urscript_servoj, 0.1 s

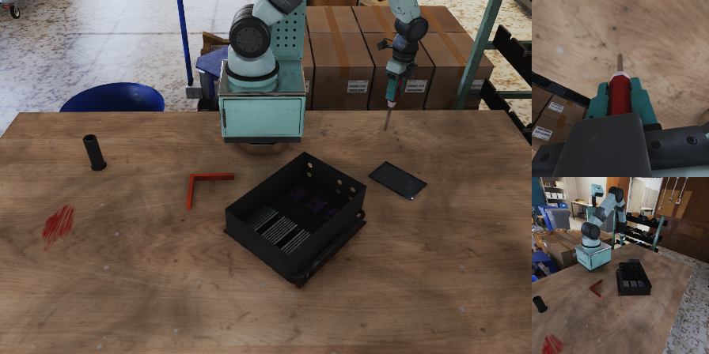R joints -86 39 10 110 -13 34 60, -21 422 160, 2 -3 -100, 71 -71 4, 27. Camera 1176 1 897, -74 1 -67, 1 100 0
servoj([-1.4948, 0.6869, 0.1739, 1.9175, -0.2334, 0.5859, 1.0455])
rq_move(182)

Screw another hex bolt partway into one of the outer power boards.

servoj([-1.4524, 0.6316, 0.1756, 1.9462, -0.2132, 0.6105, 1.0351])
rq_move(255)
